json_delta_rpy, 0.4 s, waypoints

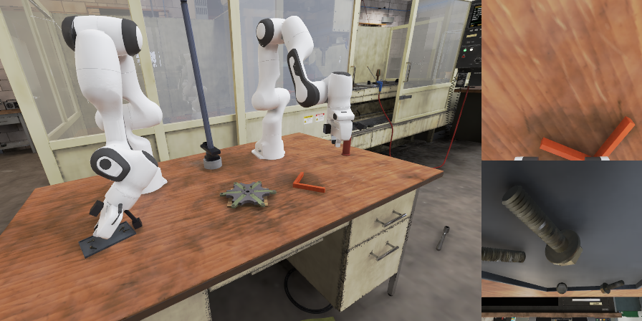R 385 -538 40, -3 -70 -71, 100 -4 0, 13. L 480 401 171, 0 0 -100, 87 -49 0, 30. Camera 1143 -393 473, -84 42 -35, 47 88 -6

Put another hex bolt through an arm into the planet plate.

{"right": {"position": {"x": 0.2, "y": -20.2, "z": -16.4}, "rotation": {"roll": -0.5, "pitch": -0.1, "yaw": 0.1}}, "left": {"position": {"x": 0.0, "y": 0.0, "z": -0.1}}}
